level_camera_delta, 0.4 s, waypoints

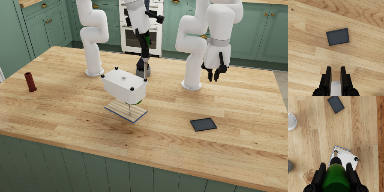R 6 413 1003, 26 96 -10, -34 0 -94, 36. L 306 535 914, 1 100 -1, -100 1 -2, 16. Camera 815, 0 58 82, 100 0 0

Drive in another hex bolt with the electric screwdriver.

R500504500500500500464 L500500500
